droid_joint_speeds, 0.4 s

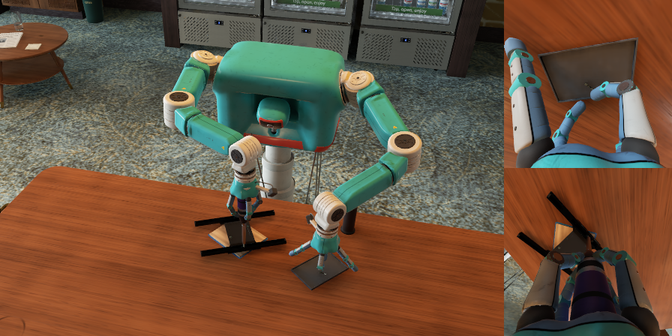R joints 93 16 -75 63 91 -87 124, 513 12 166, 2 0 -100, 52 -85 1, 23, tips 0 -16 122, 18 0 122, 0 21 122, -18 0 122. L joints 72 48 -78 79 -95 76 -138, 536 257 44, 0 0 -100, -100 6 0, 15, tips 0 14 111, 94 0 110, 0 -14 111, -95 0 110. Torso joints 408. Base. Camera 1626 329 1156, -79 -21 -58, -26 96 1

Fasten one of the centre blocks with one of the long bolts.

[-0.02, 0.01, 0.00, 0.03, -0.01, 0.01, 0.02, 0.94, 0.000, 0.000, 0.000, 0.000, 0.000, 0.000, 0.000, 0.000, 0.000, 0.000, 0.000, 0.000, 0.00, 0.00, 0.00, 0.00, 0.00, 0.00, 0.00, 0.89, 0.000, 0.000, 0.000, 0.000, 0.000, 0.000, 0.000, 0.000, 0.000, 0.000, 0.000, 0.000, 0.000, 0.000, 0.000, 0.000]
